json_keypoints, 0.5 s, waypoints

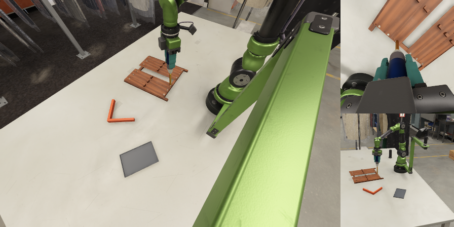R 298 70 168, 0 1 -100, 86 -50 -1, 34. Camera 19 448 528, 28 -38 -88, -80 -59 0
{"arm": {"points": [298.6, 68.4, 288.4, 274.9, 83.6, 168.7, 321.7, 56.5, 168.2]}}

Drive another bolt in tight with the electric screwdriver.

{"arm": {"points": [298.7, 69.1, 283.5, 288.3, 75.9, 163.7, 306.4, 65.4, 163.4]}}
